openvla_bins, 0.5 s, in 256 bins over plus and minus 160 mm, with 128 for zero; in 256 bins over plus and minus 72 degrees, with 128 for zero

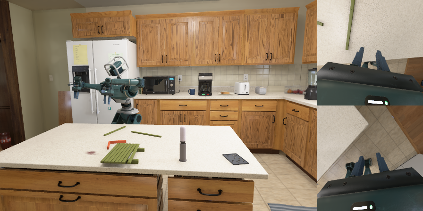R -915 -87 2337, -9 100 3, -79 -9 60, 36. L -491 -24 2000, -9 100 2, -92 -9 38, 36. Base. Camera 542, -2 -99 -16

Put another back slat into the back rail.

128 128 128 128 128 128 83 136 162 98 132 61 127 83 128 128 128
